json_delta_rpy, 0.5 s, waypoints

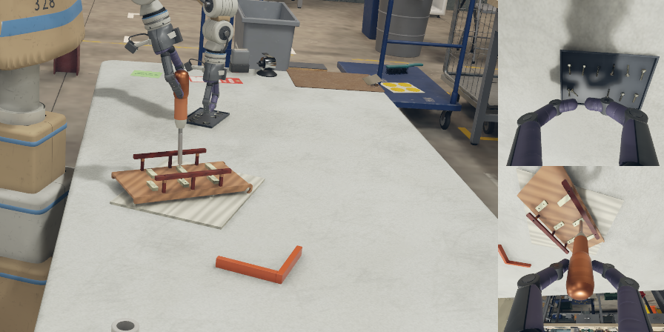R 456 -89 224, 40 5 -92, -13 99 0, 29, tips 0 -24 145, 0 22 145. L 400 361 31, 0 -7 -100, -3 100 -7, 9, tips 0 13 130, 0 -12 130. Base. Camera 999 -1784 739, -20 91 -36, 96 25 9

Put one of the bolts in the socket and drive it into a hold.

{"right": {"position": {"x": -0.2, "y": 1.3, "z": -2.8}, "grip": 0.11, "thumb": {"thumb_x": 0.0, "thumb_y": 23.9, "thumb_z": -9.9}, "index": {"index_x": 0.0, "index_y": -32.9, "index_z": -16.9}}, "left": {"position": {"x": 0.2, "y": 0.0, "z": -0.1}, "thumb": {"thumb_x": 0.0, "thumb_y": 0.1, "thumb_z": 0.0}, "index": {"index_x": 0.0, "index_y": -0.2, "index_z": 0.1}}, "base": {"forward": -0.1, "left": 0.2, "turn_left": 0.0}}
